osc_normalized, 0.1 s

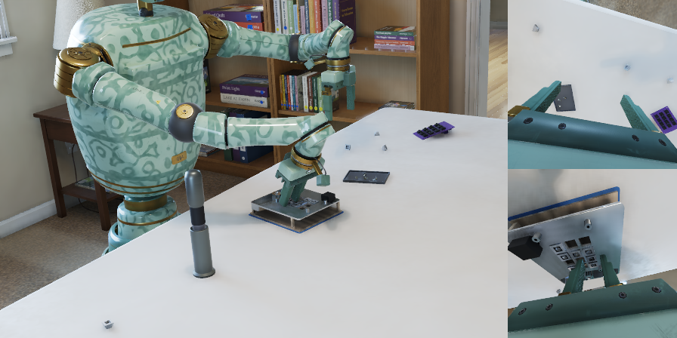R 538 -29 809, -44 9 -89, -19 -98 0, 29. L 452 365 915, 0 0 -100, 1 100 0, 110. Base. Camera 1481 -1357 1476, -58 74 -34, 80 59 -8

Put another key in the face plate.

[0.000, 0.000, 0.000, 0.000, 0.000, 0.000, 0.43, 0.000, 0.000, 0.000, 0.000, 0.000, 0.000, -1.00, 0.000, 0.000, 0.000]
